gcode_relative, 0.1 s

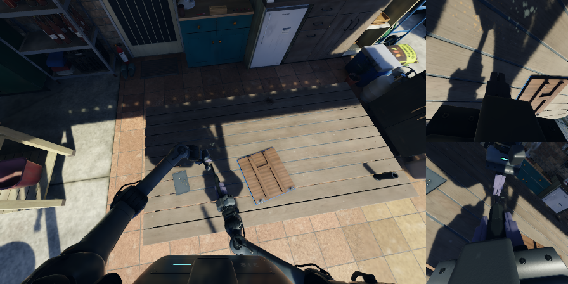R 273 -36 152, 89 29 -36, 46 -59 67, 29. L 447 27 91, 8 -37 -92, 42 -83 37, 2. Base. Head 0 69. Camera 216 0 1001, 36 0 -93, 0 -100 0

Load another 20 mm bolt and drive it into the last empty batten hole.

T1 G91 G1 X0.0 Y0.0 Z0.0 A0.0 B0.0 C0.0 S0.0
T2 G91 G1 X-1.9 Y-0.4 Z0.8 A0.0 B0.0 C0.0 S0.0
